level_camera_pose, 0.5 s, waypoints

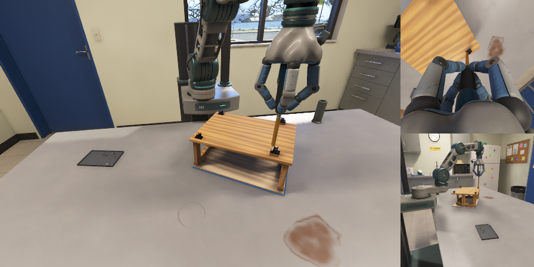R 188 164 408, 0 100 0, -26 0 -96, 17, tips 0 -18 155, 18 0 155, 0 18 155, -18 0 155. Base. Camera 448, -2 51 86, 100 4 0
R547541352500600500474500404017t500500500i500500500m500500500r500500500 B500500500

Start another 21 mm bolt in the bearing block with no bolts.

R547542352500600500473500404002t501519489i466500474m504470480r533500476
